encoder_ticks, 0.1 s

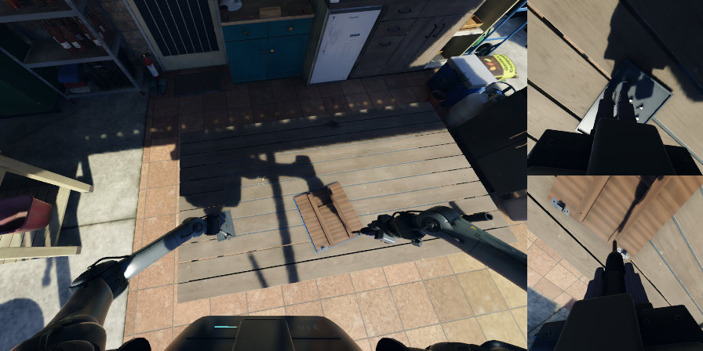R joints 6 83 -47 110 -53 -20 38, 269 -458 219, 1 0 -100, 93 -36 0, 29. L joints 12 38 -64 83 -28 -54 130, 318 248 30, 15 14 -98, 66 -75 0, 10. Torso joints 734. Base. Head 0 69. Camera 216 0 1001, 36 0 -93, 0 -100 0
2115,2988,1515,3301,1449,1819,2481,29,2186,2478,1325,2993,1734,1435,3525,10,734,0,0,2048,2049,2830

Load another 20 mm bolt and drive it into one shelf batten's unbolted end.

2112,2978,1511,3288,1456,1816,2469,0,2189,2468,1314,2967,1756,1450,3509,10,734,0,0,2048,2049,2830
